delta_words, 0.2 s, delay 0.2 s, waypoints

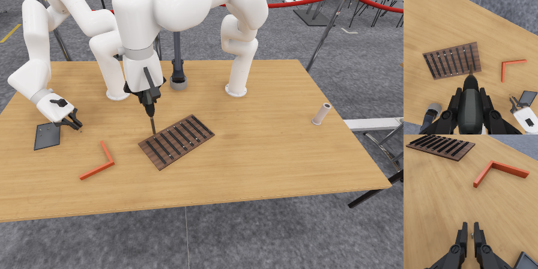R -522 706 625, 70 64 -30, -40 0 -92, 11. L -148 441 520, 1 100 1, -88 1 -48, 30. Camera 1514, 4 77 64, 100 -6 0

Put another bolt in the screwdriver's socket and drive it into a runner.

R down 1 near 1 tipaway 3 tipleft 9 L left 1 up 1 tipright 1 close 30
